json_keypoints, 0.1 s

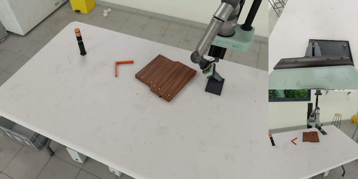R 546 67 778, -12 76 -64, 99 15 0, 7. Base. Camera 1635 2 1849, -56 -29 -77, -42 91 -3
{"arm": {"points": [559.8, -23.8, 855.7, 532.5, 64.9, 778.5, 559.1, 68.9, 778.4]}, "base": [0.0, 0.0, 0.000]}

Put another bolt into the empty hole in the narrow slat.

{"arm": {"points": [559.8, -23.8, 855.7, 535.9, 65.5, 778.4, 555.7, 68.5, 778.4]}}
